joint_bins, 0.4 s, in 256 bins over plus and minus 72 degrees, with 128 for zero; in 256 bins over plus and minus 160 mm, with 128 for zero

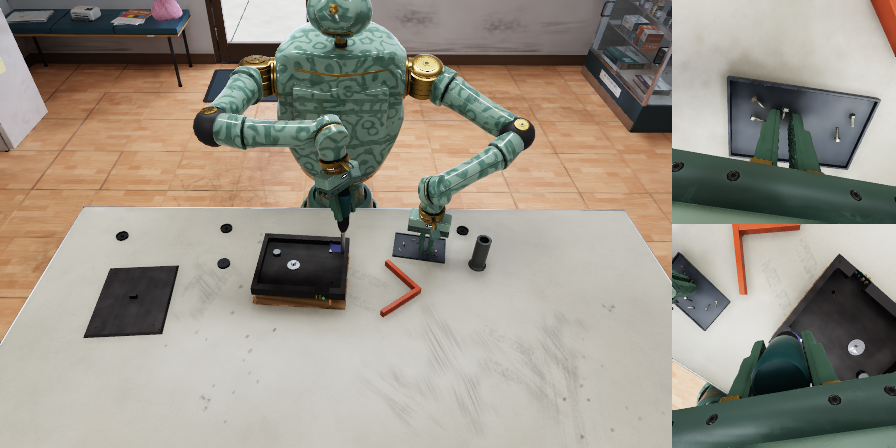R joints 105 18 -87 101 114 -98 67, 498 11 197, 18 18 -97, 73 -68 0, 37. L joints 82 54 -92 113 -136 94 19, 446 244 17, 0 0 -100, -26 -97 0, 11. Torso joints 245. Base. Camera 1406 -3 991, -74 -1 -68, -1 100 0

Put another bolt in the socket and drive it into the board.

128 128 128 128 128 128 128 0 128 128 128 128 128 128 128 26 128 128 128 128
